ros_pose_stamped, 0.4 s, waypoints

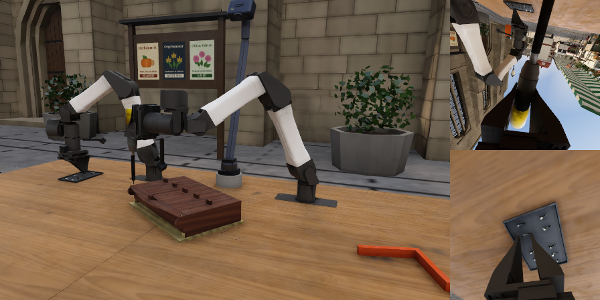R 115 -612 23, 1 -2 -100, 16 99 -2, 21. L 321 -197 225, -24 -97 1, 97 -24 1, 29. Camera 1119 433 368, -91 -37 -19, -38 93 1
right_pose: {position: {x: 0.1153, y: -0.6115, z: 0.0227}, orientation: {x: 0.081, y: 0.997, z: -0.008, w: 0.003}}
right_gripper: {position: 0.0208}
left_pose: {position: {x: 0.3210, y: -0.1974, z: 0.2247}, orientation: {x: 0.556, y: 0.430, z: -0.557, w: 0.443}}
left_gripper: {position: 0.0292}

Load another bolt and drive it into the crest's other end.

right_pose: {position: {x: 0.1150, y: -0.6107, z: 0.0196}, orientation: {x: 0.081, y: 0.997, z: -0.004, w: 0.001}}
right_gripper: {position: 0.0211}
left_pose: {position: {x: 0.3210, y: -0.1974, z: 0.2246}, orientation: {x: 0.555, y: 0.430, z: -0.557, w: 0.443}}
left_gripper: {position: 0.0243}
